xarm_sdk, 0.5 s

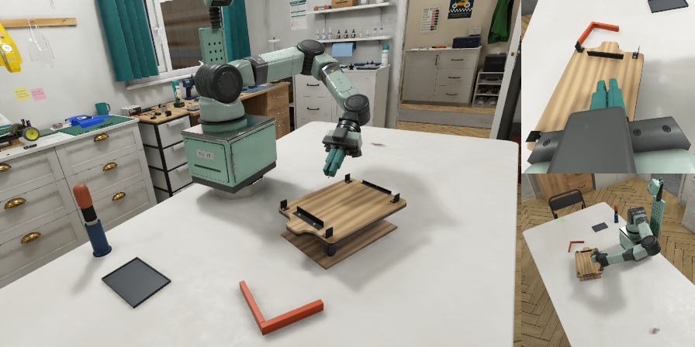R 384 -44 162, 2 -85 -52, -100 -2 0, 6. Camera 717 -763 517, -57 71 -41, 80 59 -8
arm.set_servo_cartesian([383.6, -43.7, 161.7, 179.8, -58.5, -88.6])
arm.set_gripper_position(54)

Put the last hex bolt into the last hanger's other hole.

arm.set_servo_cartesian([392.6, -68.1, 169.4, 180.0, -45.2, -105.8])
arm.set_gripper_position(0)
